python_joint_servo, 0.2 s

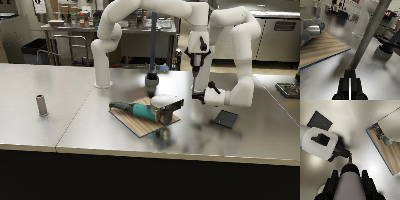R joints 53 29 21 72 -20 76 68, 331 240 287, 19 3 -98, 13 -99 0, 38. L joints -10 31 -16 132 50 101 -152, 332 262 89, -30 -95 -12, -91 24 34, 2. Camera 1468 48 674, -88 -3 -48, -5 100 3
right.servo_j([0.928, 0.498, 0.371, 1.264, -0.355, 1.334, 1.191])
right.gripper.move(0.038)
left.servo_j([-0.180, 0.542, -0.278, 2.310, 0.875, 1.760, -2.653])
left.gripper.move(0.002)

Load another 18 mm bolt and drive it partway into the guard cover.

right.servo_j([0.928, 0.497, 0.371, 1.261, -0.355, 1.337, 1.190])
right.gripper.move(0.000)
left.servo_j([-0.179, 0.530, -0.279, 2.314, 0.872, 1.765, -2.646])
left.gripper.move(0.000)
